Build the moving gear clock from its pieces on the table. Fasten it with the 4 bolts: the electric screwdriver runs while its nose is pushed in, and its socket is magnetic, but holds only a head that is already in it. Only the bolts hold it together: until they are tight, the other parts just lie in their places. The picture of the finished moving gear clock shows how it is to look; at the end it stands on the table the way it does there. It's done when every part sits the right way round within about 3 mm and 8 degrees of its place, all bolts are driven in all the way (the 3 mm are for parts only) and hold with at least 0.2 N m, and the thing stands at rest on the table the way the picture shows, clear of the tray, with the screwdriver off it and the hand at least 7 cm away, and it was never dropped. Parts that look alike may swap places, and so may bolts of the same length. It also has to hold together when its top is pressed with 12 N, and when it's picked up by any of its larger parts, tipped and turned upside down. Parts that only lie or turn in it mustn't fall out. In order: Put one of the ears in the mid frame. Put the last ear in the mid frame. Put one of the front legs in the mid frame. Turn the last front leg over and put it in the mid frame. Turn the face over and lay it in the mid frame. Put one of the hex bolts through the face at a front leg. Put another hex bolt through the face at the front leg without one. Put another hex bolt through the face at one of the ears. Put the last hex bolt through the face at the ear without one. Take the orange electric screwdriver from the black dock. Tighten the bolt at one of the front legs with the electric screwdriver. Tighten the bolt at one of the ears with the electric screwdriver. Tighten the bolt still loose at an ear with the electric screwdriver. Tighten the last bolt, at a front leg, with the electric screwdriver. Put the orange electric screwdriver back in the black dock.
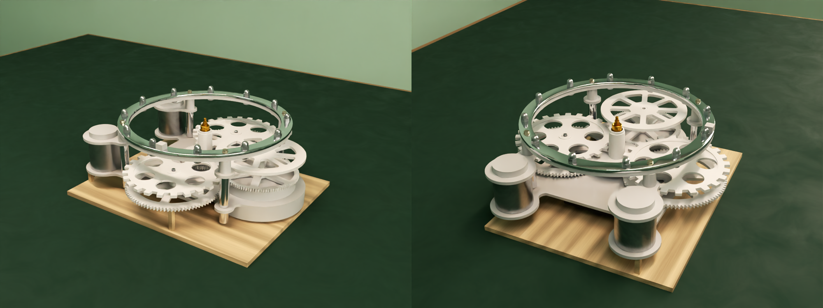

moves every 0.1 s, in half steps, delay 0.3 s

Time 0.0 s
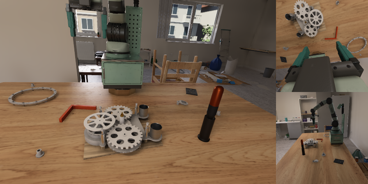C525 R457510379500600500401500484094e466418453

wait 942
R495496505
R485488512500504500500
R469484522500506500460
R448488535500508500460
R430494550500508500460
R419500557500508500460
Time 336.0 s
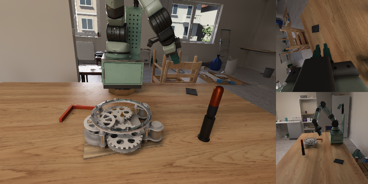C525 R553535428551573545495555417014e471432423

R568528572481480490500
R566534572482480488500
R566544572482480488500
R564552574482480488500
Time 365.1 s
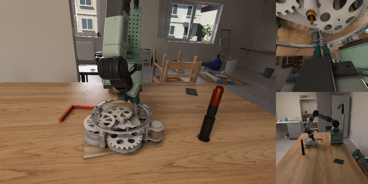C525 R502575387533576556413500550012e483461398

hold
hold
hold
hold
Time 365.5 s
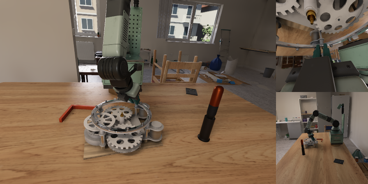C525 R502575387533576556413500550012e483461398

hold
hold
hold
hold
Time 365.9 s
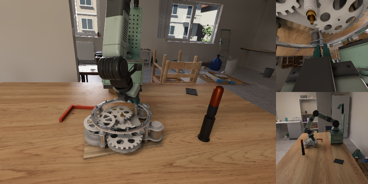C525 R502575387533576556413500550012e483461398

hold
hold
hold
hold
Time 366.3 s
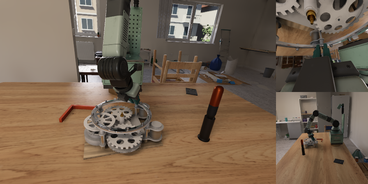C525 R502575387533576556413500550012e483461398

hold
hold
hold
hold
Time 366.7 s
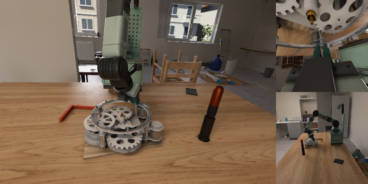C525 R502575387533576556413500550012e483461398

hold
hold
hold
hold
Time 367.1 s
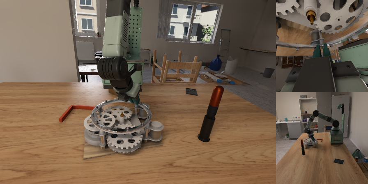C525 R502575387533576556413500550012e483461398

hold
hold
hold
hold
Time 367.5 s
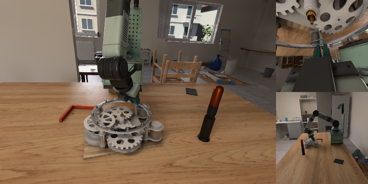C525 R502575387533576556413500550012e483461398

hold
hold
hold
hold
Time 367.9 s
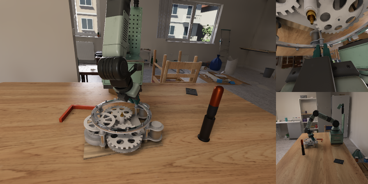C525 R502575387533576556413500550012e483461398

hold
hold
hold
hold
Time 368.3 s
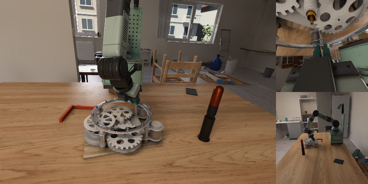C525 R502575387533576556413500550012e483461398

hold
hold
hold
hold
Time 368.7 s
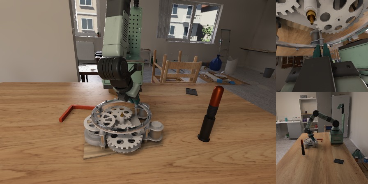C525 R502575387533576556413500550012e483461398

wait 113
R500492500
R500476502
R500464502498498502503
R503464506496492503500
R508472515491480505500
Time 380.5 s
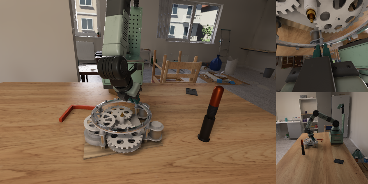C525 R502573387533576556413500550012e483461399

R520478530485468506497
R537484548479458507500
R551488564475454507500
R560492571473454508500
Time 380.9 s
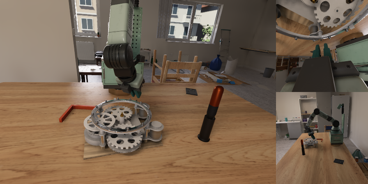C525 R503567389525580555409500541015e485454403

R566496574472452504500
R566502572474452501500
R566504572474454499500
R566504570475456495500
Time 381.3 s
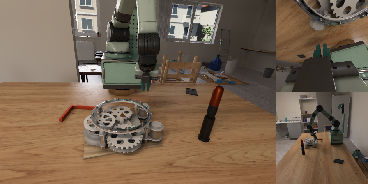C525 R514564403504590543400500508011e496443416

R572500573475456493500
R572500573477458493500
R572504573479458491500
R573508575478456489500
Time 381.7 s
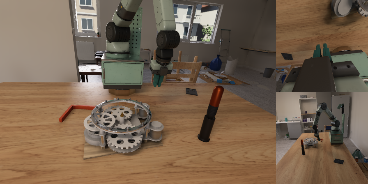C525 R529565418493597524403500474011e507437432

R572508573480458487500
R572508571482460484500
R574510571482458484500
R574512573483458482500
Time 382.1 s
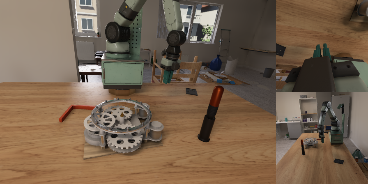C525 R544566434496600506417500444011e516434447

R577514575485458480500
R575516577487460480500
R573518579487458480500
R573520579489458477500
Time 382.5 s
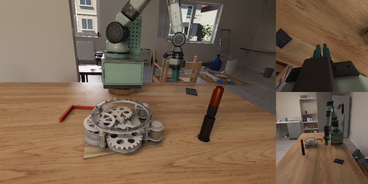C525 R561569450508599494438500422011e524435463

R575522579491456477500
R575522575493458477500
R575524577495456474500
R573528575497456474500
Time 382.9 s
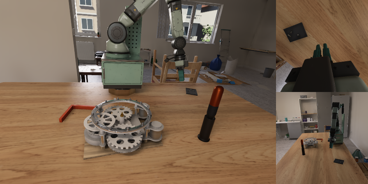C525 R577573467527596490465500406011e531439479

R568528572499456474500
R566534574502454471500
R560540573504456473500
R551544564505460477500
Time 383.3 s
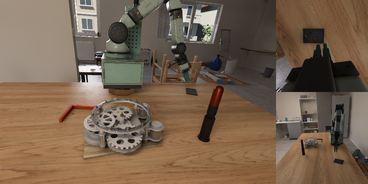C525 R593578483545589499498500400011e538448489

R539548551505464479500
R526546531506472483500
R514540514505482489500
R506534503503490494500
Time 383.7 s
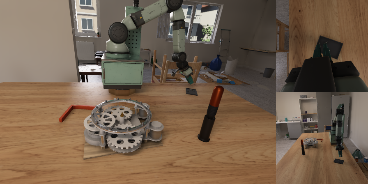C525 R605587498558579518529500404011e546460491

R504526499
R502516498
hold
hold
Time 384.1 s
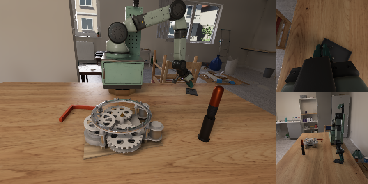C525 R608595501561574527541500409011e553471488

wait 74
R500506500
R500512500
R500512500
R502508500
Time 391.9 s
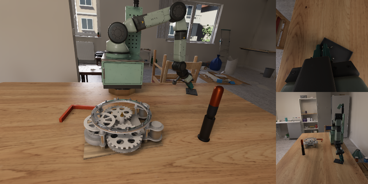C525 R608597501561574527541500409011e553473488

hold
hold
R500502500500500500489
hold
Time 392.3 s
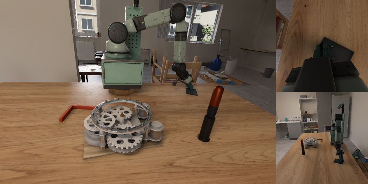C525 R608598501561574527541500409011e554475488

hold
hold
hold
hold
hold
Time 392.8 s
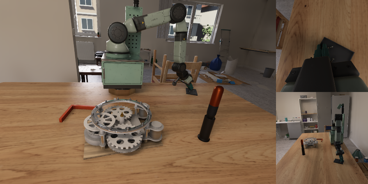C525 R608598501561574527541500409006e554475488

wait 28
R500500500
R500488500
R500470498498500502500
R494452485497504508500
R487444465494510515500
R472446441493514521500
R457448423491516523500
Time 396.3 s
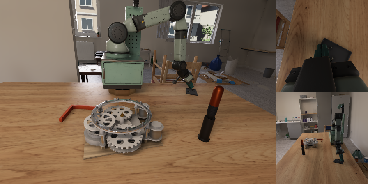C525 R608594501560575526540500409006e553472488

R446456412491516523500
R441462409493514525500
R442470411495514525500
R441474409495516523500
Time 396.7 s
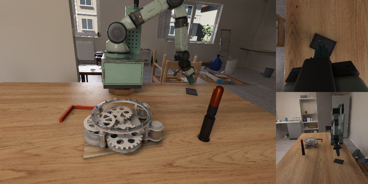C525 R601583487551585516531500405006e546457481

R441478409495514523500
R443480407495514525500
R447482408495514523500
R449484406497514523500
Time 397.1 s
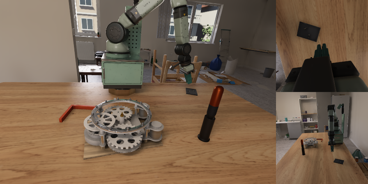C525 R588576468537593507520500402006e537447466

R447484408499514522500
R441482405499514522500
R437484405499514522500e449498432
R439488407499514524500
